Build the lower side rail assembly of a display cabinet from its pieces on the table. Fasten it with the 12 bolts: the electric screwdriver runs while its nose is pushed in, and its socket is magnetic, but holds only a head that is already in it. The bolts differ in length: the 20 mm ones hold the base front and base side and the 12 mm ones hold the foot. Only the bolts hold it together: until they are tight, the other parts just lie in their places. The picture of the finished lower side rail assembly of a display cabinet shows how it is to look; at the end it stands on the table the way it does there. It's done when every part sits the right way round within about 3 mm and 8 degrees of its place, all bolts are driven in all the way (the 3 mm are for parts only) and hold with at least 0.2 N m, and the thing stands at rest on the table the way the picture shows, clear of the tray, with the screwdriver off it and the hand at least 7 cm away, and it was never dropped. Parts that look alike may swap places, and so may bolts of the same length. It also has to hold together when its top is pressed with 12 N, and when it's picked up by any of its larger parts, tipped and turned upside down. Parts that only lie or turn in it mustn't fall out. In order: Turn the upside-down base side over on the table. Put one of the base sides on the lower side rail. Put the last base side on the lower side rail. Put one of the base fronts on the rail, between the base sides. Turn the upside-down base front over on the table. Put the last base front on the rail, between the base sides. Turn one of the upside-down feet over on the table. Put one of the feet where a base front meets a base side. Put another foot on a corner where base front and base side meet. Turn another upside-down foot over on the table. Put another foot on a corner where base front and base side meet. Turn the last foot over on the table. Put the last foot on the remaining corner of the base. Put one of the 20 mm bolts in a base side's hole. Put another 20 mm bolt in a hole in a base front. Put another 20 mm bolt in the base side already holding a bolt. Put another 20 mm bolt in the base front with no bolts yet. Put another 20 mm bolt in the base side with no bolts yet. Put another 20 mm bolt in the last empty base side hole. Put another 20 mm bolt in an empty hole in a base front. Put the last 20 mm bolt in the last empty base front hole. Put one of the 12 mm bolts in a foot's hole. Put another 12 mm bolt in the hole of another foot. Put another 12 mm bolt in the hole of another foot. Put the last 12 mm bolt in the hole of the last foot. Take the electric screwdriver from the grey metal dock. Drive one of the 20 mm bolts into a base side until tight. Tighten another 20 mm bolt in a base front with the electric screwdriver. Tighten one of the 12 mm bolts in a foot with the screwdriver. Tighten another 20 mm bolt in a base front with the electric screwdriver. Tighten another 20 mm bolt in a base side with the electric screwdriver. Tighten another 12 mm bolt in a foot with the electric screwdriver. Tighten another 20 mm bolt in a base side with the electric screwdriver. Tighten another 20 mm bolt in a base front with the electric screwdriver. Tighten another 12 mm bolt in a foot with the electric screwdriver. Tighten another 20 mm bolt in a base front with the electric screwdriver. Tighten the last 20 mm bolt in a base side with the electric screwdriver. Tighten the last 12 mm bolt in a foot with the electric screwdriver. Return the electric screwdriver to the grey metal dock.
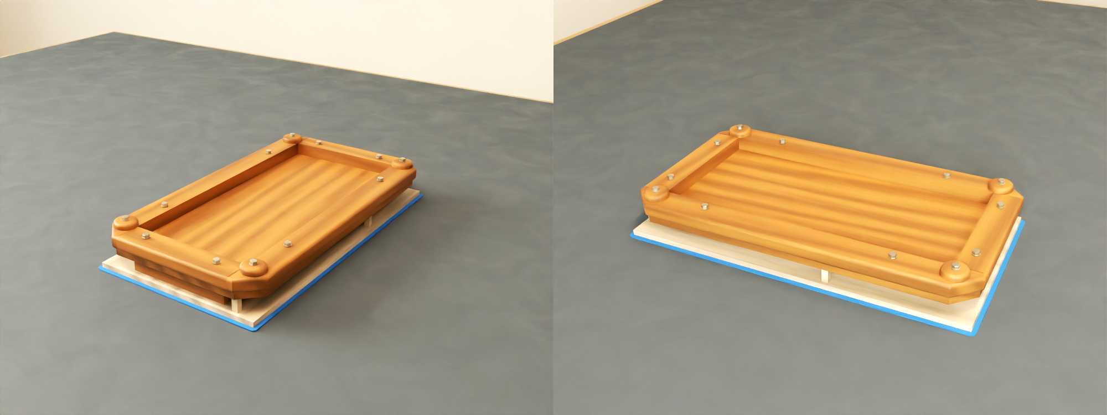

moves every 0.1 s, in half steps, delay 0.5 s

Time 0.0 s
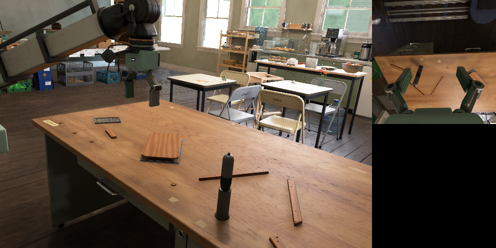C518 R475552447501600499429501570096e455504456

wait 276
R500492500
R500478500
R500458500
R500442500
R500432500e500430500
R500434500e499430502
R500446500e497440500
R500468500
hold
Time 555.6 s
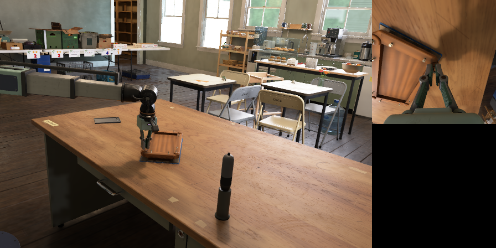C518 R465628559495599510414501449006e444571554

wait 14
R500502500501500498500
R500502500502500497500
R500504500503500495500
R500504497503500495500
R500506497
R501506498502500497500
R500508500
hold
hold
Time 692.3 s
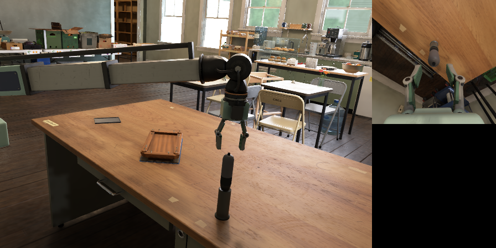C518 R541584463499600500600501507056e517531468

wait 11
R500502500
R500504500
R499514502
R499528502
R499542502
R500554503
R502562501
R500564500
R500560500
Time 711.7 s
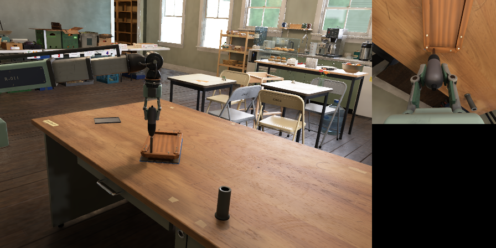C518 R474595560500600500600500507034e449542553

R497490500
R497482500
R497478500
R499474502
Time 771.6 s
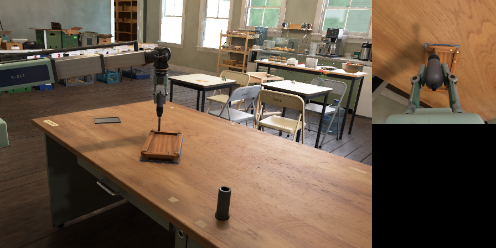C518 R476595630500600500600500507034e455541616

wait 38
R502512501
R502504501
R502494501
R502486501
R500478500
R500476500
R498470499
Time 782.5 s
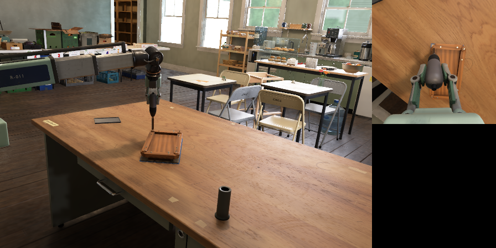C518 R469593616499596527600499507034e446541589

hold
hold
hold
hold
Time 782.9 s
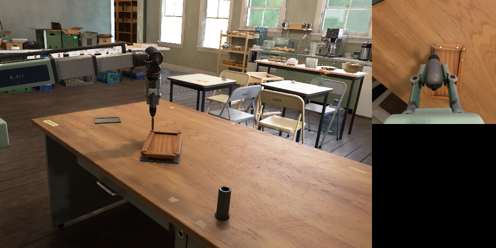C518 R469593616499596528600500507034e446541588

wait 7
R502502501498496499500
R502502501499482494500
R502502501500468490500
R502502501499458487500
R502502501500454486500
R502502501500452486500
R502502501500452486500
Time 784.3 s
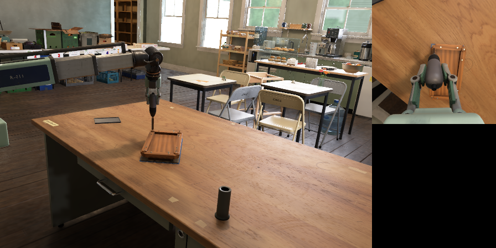C518 R469593616499596527600499509034e446541589

R500502500500452486500
R499498502502456487500
R499498502501468491500
hold
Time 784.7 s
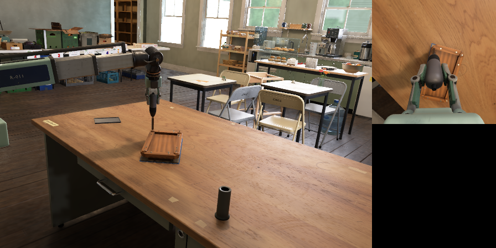C518 R469593617499596528594492532034e446542589

hold
hold
hold
hold
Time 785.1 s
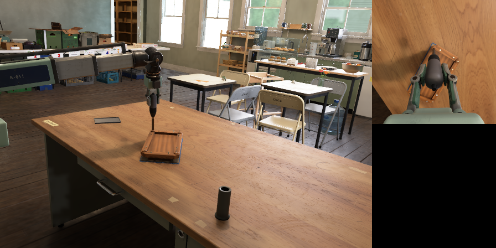C518 R468593617499596527583486554034e446542589

hold
hold
hold
hold
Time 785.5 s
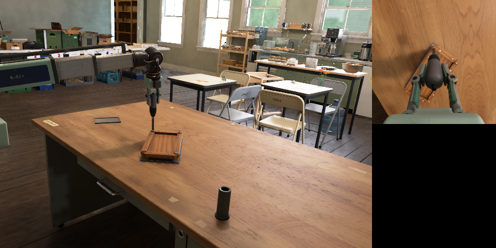C518 R468593617499596527581485557034e446542589

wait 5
R500500500500502500500
R499500504499506502500
R500500507495510504500
R500500514492516504500
R499500519488522506500
R499500522488526506500
R499500522487528505500
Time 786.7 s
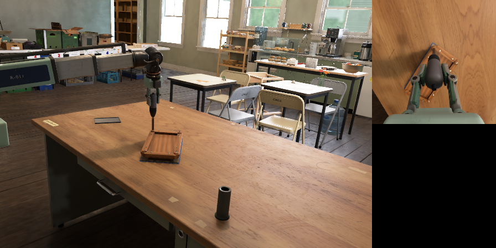C518 R468593617499596526582486555034e446542589

R499502522487528505500
R499502522487528505500
R499502522487528505500
R499502522487528505500
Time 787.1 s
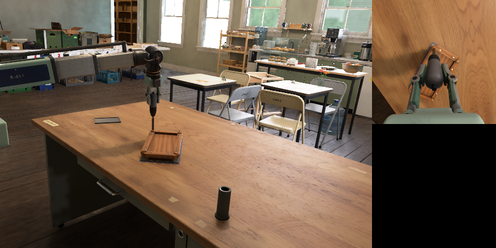C518 R468593620499598520588491546034e446541594

R499502522486528502500
R499502522486528502500
R499502522486528502500
R499502522487528501500
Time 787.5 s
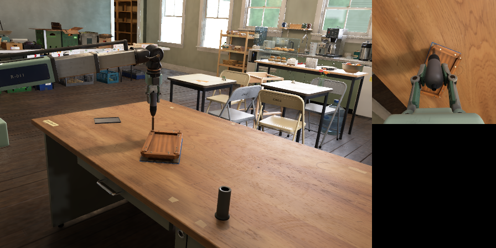C518 R468592623499599514594496534034e447540601

R499502519489524502500
R500502514492520501500
hold
R499500504
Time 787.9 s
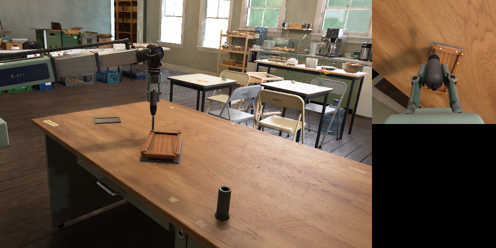C518 R468592626500600506598499519034e447539608

hold
hold
hold
hold
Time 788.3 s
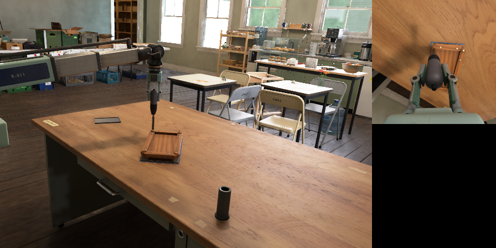C518 R468592628500600500600500507034e447538614

hold
hold
hold
hold
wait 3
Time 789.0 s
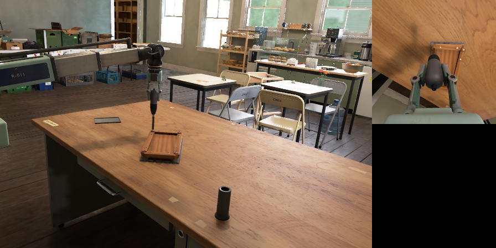C518 R468592629500600500600500507034e447538614

hold
hold
hold
hold
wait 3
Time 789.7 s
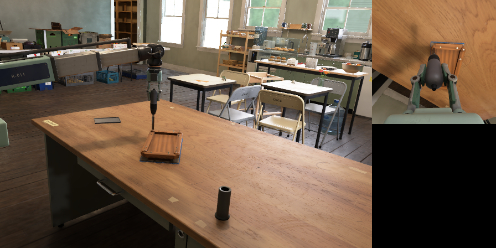C518 R468592629500600500600500507034e447538614

hold
R499500502
hold
hold
hold
R500498500
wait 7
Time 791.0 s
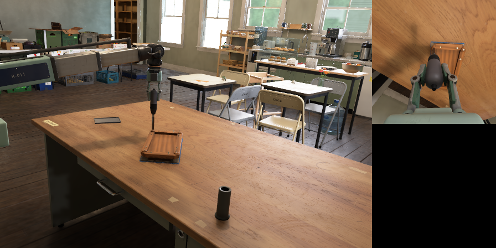C518 R468592629500600500600500507034e447538614

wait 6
R500502500
R500508500
R499512502
R500514503
R500512503
R502512501
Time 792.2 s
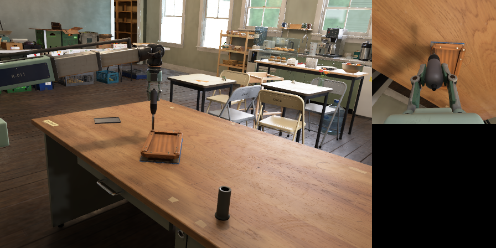C518 R468592629500600500600500507034e447538614

R500512500
R500514500
R499514502
R499514502
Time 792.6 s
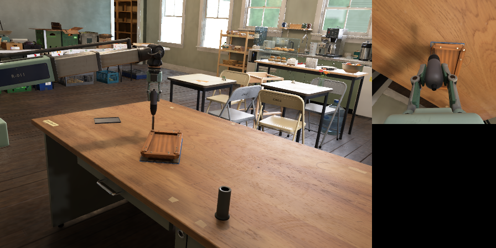C518 R468592629500600499600500507034e447539614

R500516503
hold
R502516501
hold
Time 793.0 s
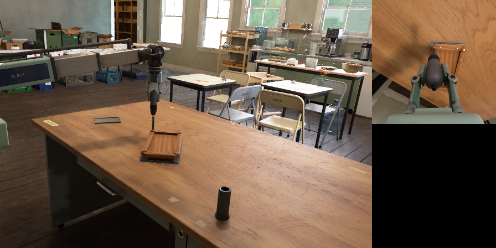C518 R468593629500600500600500507034e447539614

hold
R499518502
hold
hold
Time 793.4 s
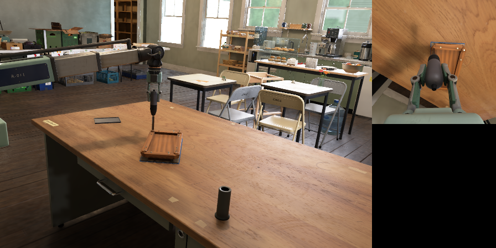C518 R468593629500600499600500507034e447540614

R502516501
R502516501
hold
hold
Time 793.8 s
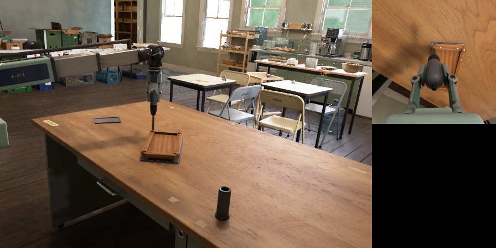C518 R468593629500600500600500507034e447540614

R500518503
hold
hold
hold
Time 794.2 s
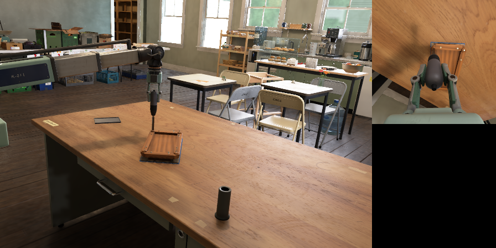C518 R468593629500600500600500507034e447540614

hold
hold
R500518500
hold
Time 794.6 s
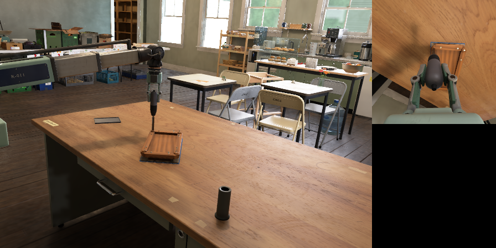C518 R468593629500600500600500507034e447540614

hold
hold
hold
R500518503
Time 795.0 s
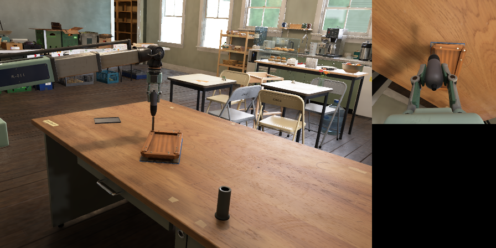C518 R468594629500600499600500507034e447540614

hold
hold
hold
hold
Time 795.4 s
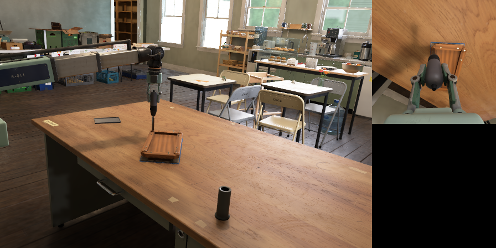C518 R468594628500600500600500507034e447540614

hold
hold
hold
hold
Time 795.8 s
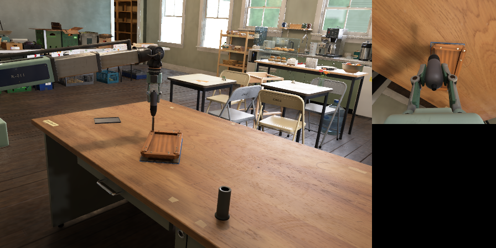C518 R468594629500600500600500507034e447540614

hold
hold
hold
R500516500
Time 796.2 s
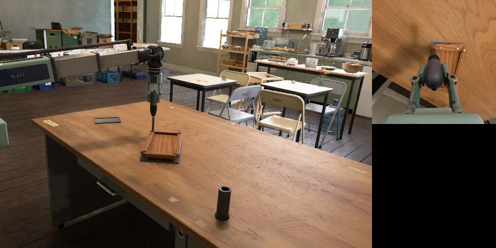C518 R468594629500600500600500507034e447540614

R500514500
R500510500
R499502502
R499494502
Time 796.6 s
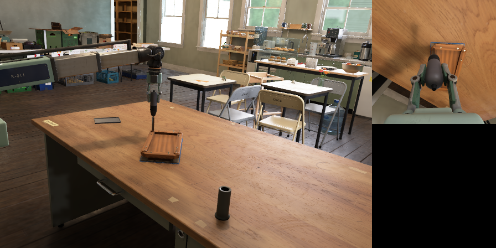C518 R468594629500600500600500507034e447540614

R499484502
R500480500
R500476500
R500470500
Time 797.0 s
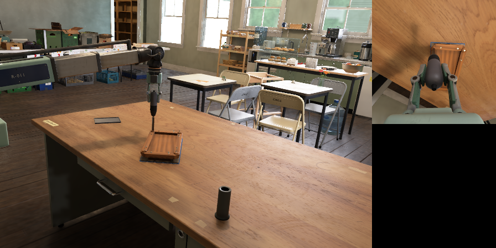C518 R468594629500600500600500507034e447540614

R503472500
R510474500
R523476499
R547478499
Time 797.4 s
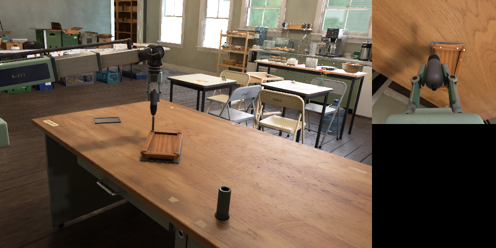C518 R468591629499600500600501507034e447538614

R578478501
R599478502
R612478501
R605480501
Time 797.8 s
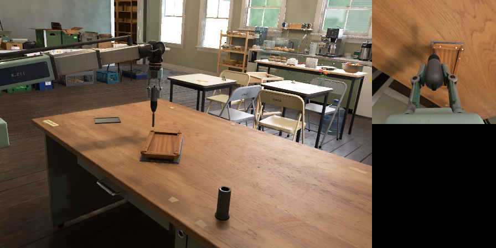C518 R470587629499600500600501507034e449534614

R586484500
R560488498
R533492499
hold
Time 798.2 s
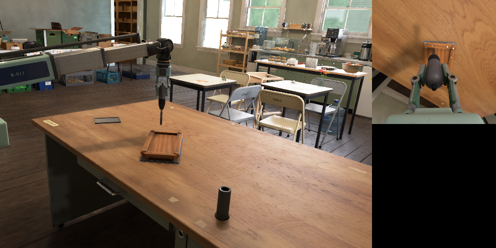C518 R486584629499600500600501507034e462531615

hold
hold
hold
hold
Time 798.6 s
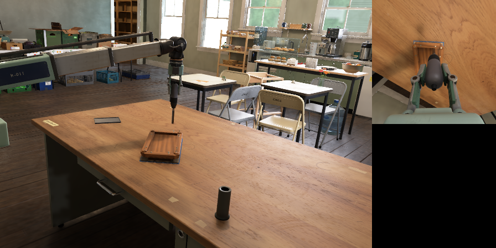C518 R495582629499600500600501507034e473529616

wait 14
R499502502
R499510502
R499526502
R499538504
R499544504
R499540504
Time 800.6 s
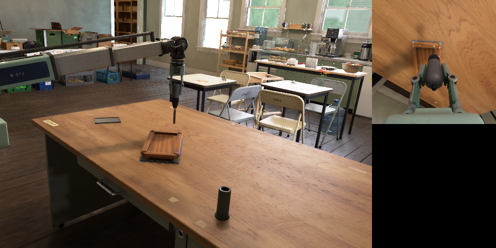C518 R495582629499600500600501507034e474529616

R499528502
R498518499
R500512500
R500508500
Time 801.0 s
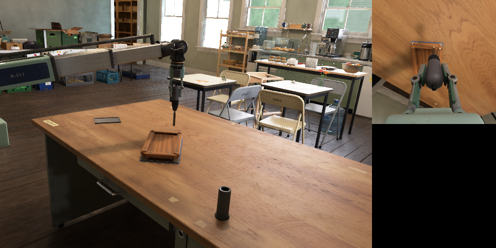C518 R495588630499600500600501507034e473534616

R500504500
R500504500
R501504498
hold
